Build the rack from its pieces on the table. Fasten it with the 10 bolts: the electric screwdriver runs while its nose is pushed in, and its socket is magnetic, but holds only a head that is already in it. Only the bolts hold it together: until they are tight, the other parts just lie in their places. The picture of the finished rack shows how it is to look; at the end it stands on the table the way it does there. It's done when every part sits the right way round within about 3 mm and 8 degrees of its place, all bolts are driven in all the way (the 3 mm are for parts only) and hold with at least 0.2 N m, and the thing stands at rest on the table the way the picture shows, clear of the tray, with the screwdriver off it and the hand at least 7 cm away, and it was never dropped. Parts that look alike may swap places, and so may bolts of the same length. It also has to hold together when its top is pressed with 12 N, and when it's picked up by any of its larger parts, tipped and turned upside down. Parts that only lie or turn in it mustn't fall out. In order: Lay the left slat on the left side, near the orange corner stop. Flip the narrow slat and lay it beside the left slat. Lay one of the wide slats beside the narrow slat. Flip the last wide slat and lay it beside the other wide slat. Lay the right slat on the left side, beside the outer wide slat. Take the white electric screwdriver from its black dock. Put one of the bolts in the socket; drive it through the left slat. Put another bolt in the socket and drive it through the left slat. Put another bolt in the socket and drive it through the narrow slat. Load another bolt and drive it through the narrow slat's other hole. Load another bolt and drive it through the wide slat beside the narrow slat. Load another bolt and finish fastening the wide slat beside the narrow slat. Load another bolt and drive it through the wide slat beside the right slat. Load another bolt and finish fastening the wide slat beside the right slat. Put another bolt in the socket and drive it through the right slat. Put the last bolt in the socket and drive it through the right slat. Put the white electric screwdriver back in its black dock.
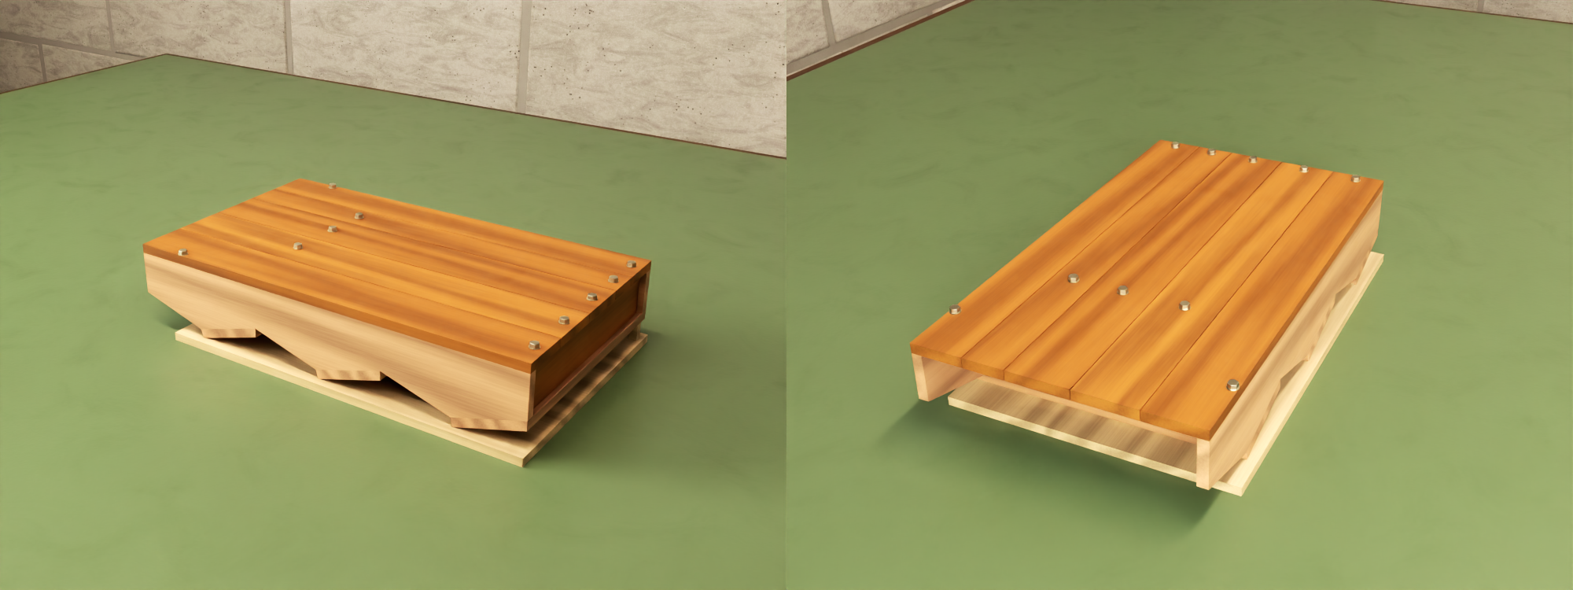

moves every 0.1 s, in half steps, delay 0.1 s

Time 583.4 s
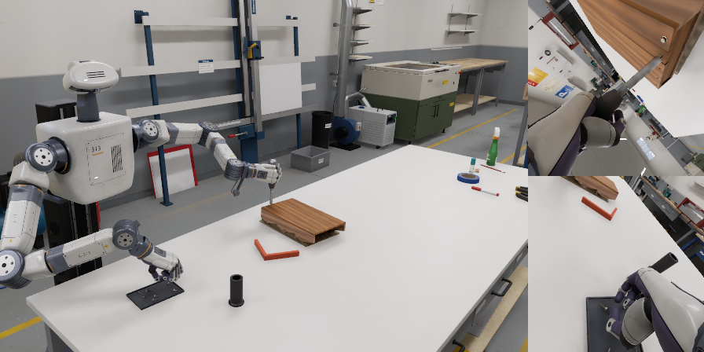C518 R430692560504599509599495515001t517535606i518558608m506543574r490540566l479539559e327666533 L524651706551509585416482552000t535436603i520461567m506463567r491469565l479471564e445620749

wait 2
L500500500
L500502500
L499506498502500499500r498490489
L502510499
L502514499502500499500l499489484
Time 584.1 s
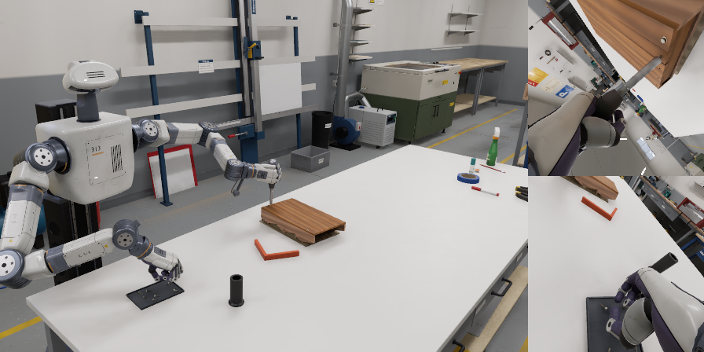C518 R430692560504599509599495515001t517535606i518558608m506543574r490540566l479539559e327666533 L524651706551508586416482552000t535436603i520461567m506463567r491469565l479471564e445620748

L502514499502500499500
hold
L502512499
hold
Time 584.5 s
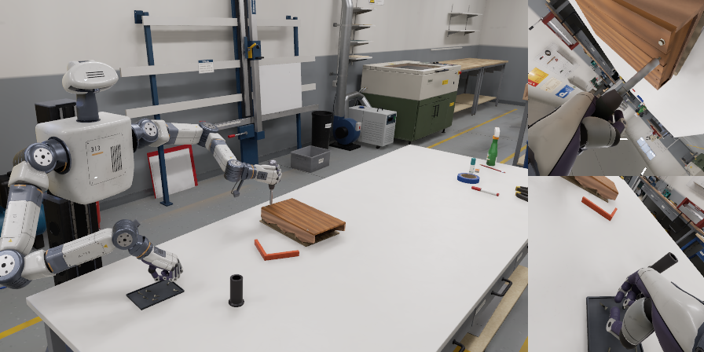C518 R430692560504599509599494515001t517535606i518558608m506543574r490540566l479539559e327666534 L524652706551508585416482552000t535436603i520461567m506463567r491469565l478471564e445621748

L500510500
L500510500
hold
hold
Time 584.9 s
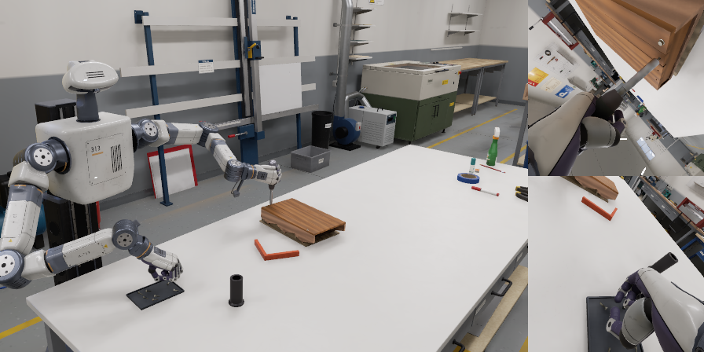C518 R430692560504599509599494515001t517535606i518558608m506543574r490540566l479539559e327666534 L524652706551509585416482552000t535436603i520461567m506463567r491469565l478471564e445621748

L500510500504500499500
hold
hold
Lr499489490
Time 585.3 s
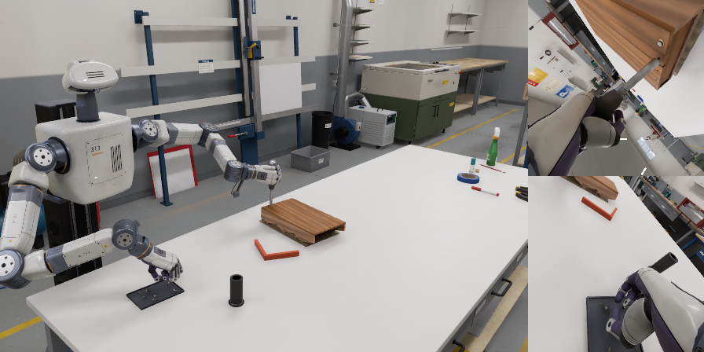C518 R430692560504599509599494515001t517535606i518558608m506543574r490540566l479539559e327666533 L524652706551508585416482552000t535436603i520461567m506463567r491469565l478471564e445621748

hold
L500510500
hold
Li501494491
